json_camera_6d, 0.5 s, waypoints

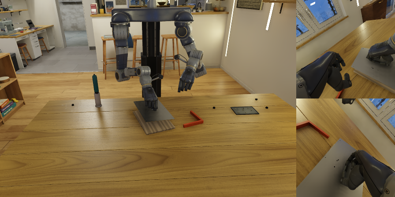R 29 66 1224, 1 90 44, 35 41 -84, 11, tips 18 28 108, 17 63 110, 7 45 62, -10 43 56, -21 42 51. L 179 -38 1158, -25 89 38, 30 -30 90, 14, tips 17 -26 106, 17 -67 108, 6 -43 74, -10 -40 66, -21 -39 59. Base. Camera 677, -2 -90 -44
{"right": {"position": [0.029, 0.066, 1.224], "rotation": [0.937, -0.162, 0.309, 0.348, 0.408, -0.844], "gripper": 0.011, "thumb": [0.018, 0.028, 0.108], "index": [0.017, 0.063, 0.110], "middle": [0.007, 0.045, 0.062], "ring": [-0.010, 0.043, 0.056], "little": [-0.021, 0.042, 0.051]}, "left": {"position": [0.179, -0.038, 1.158], "rotation": [-0.920, -0.339, 0.194, 0.303, -0.304, 0.903], "gripper": 0.014, "thumb": [0.017, -0.026, 0.106], "index": [0.017, -0.067, 0.108], "middle": [0.006, -0.043, 0.074], "ring": [-0.010, -0.040, 0.066], "little": [-0.021, -0.039, 0.059]}, "base": [0.000, 0.000, 0.000]}

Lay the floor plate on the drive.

{"right": {"position": [0.028, 0.075, 1.229], "rotation": [0.938, -0.161, 0.307, 0.347, 0.411, -0.843], "gripper": 0.000, "thumb": [0.018, 0.042, 0.100], "index": [0.021, 0.048, 0.100], "middle": [0.007, 0.045, 0.063], "ring": [-0.011, 0.042, 0.056], "little": [-0.021, 0.041, 0.052]}, "left": {"position": [0.179, -0.038, 1.158], "rotation": [-0.920, -0.339, 0.195, 0.303, -0.304, 0.903], "gripper": 0.014, "thumb": [0.018, -0.026, 0.106], "index": [0.017, -0.068, 0.108], "middle": [0.006, -0.043, 0.074], "ring": [-0.010, -0.040, 0.066], "little": [-0.021, -0.039, 0.059]}, "base": [0.000, 0.000, 0.000]}
